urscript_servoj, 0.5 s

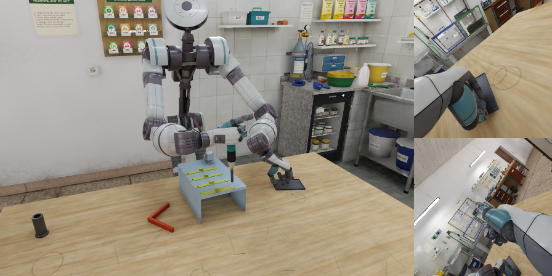R joints 59 9 -12 65 102 -79 16, 796 17 379, -54 84 0, 84 54 1, 0, tips 84 118 98, 32 47 78, 6 48 82. L joints 51 29 -49 86 8 -106 108, 720 276 14, 2 2 -100, -25 -97 -2, 0, tips 24 -45 133, 27 -72 135, 9 -54 93. Torso joints 530. Base. Camera 1755 -470 752, -88 30 -37, 33 94 -1
servoj([1.0312, 0.1546, -0.2142, 1.1265, 1.7863, -1.3752, 0.2798]) # right
rq_move(255) # right
set_thumb([0.084, 0.118, 0.098]) # right
set_index([0.032, 0.047, 0.078]) # right
set_middle([0.006, 0.048, 0.082]) # right
servoj([0.8828, 0.5071, -0.8493, 1.5012, 0.1370, -1.8416, 1.8922]) # left
rq_move(255) # left
set_thumb([0.024, -0.045, 0.133]) # left
set_index([0.027, -0.072, 0.135]) # left
set_middle([0.009, -0.054, 0.093]) # left
set_torso([0.530])
set_base([0.000, 0.000, 0.0000])

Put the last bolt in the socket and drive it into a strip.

servoj([1.0321, 0.1572, -0.2172, 1.1309, 1.7818, -1.3749, 0.2799]) # right
set_thumb([0.083, 0.118, 0.098]) # right
set_index([0.032, 0.050, 0.073]) # right
set_middle([0.007, 0.051, 0.074]) # right
servoj([0.8933, 0.4839, -0.8437, 1.4476, 0.1335, -1.8112, 1.8909]) # left
set_middle([0.009, -0.054, 0.092]) # left
set_base([0.000, 0.000, -0.0001])
